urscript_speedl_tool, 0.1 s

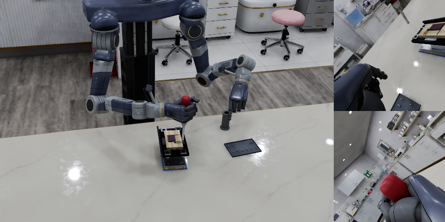R 144 830 1262, 88 -9 47, 46 -8 -88, 0, tips 35 61 104, 20 35 71, 5 36 68, -9 32 63, -22 31 61. L 317 987 1421, -5 98 -16, 31 17 93, 71, tips 15 12 123, 16 -105 124, 6 -44 75, -10 -40 66, -21 -39 59. Base. Camera 1149, 1 57 82, 100 -2 0

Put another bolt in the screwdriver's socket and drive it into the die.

speedl(in_tool([0.000, 0.000, 0.000, 0.00, 0.00, 0.00]), a=5) # right
rq_move(255) # right
set_thumb([0.000, 0.000, 0.000]) # right
set_index([0.000, 0.000, 0.000]) # right
set_middle([0.000, 0.000, 0.000]) # right
set_ring([0.000, 0.000, 0.000]) # right
set_little([0.000, 0.000, 0.000]) # right
speedl(in_tool([-0.016, -0.006, 0.068, -0.08, 0.02, 0.33]), a=5) # left
rq_move(129) # left
set_thumb([0.000, -0.031, -0.017]) # left
set_index([0.004, 0.034, -0.021]) # left
set_middle([0.000, 0.000, 0.000]) # left
set_ring([0.000, 0.000, 0.000]) # left
set_little([0.000, 0.000, 0.000]) # left
set_base([0.000, 0.000, 0.00])
